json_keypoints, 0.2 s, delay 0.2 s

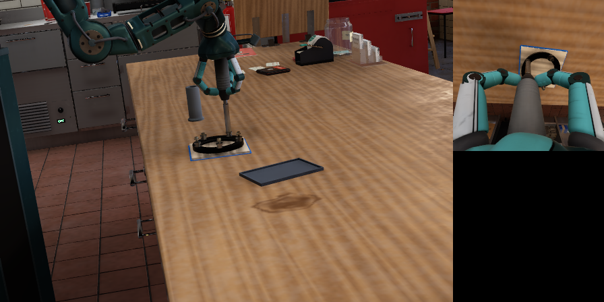R 389 306 883, 2 1 -100, 4 -100 -1, 25, tips 0 -23 135, 17 10 136, -17 10 135. Base. Camera 995 -1219 1194, -36 89 -27, 93 35 -11
{"arm": {"points": [386.9, 304.4, 1003.3, 387.9, 328.4, 883.6, 389.7, 283.5, 883.0], "thumb": [0.0, -22.5, 135.4], "index": [17.2, 10.0, 135.8], "middle": [-17.2, 9.9, 135.4]}, "base": [0.0, 0.0, 0.000]}

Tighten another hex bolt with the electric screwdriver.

{"arm": {"points": [386.9, 304.4, 1002.3, 388.2, 321.1, 882.5, 389.3, 291.0, 882.1], "thumb": [0.0, -9.3, 125.4], "index": [-4.8, 1.9, 119.3], "middle": [3.9, 5.9, 121.6]}}
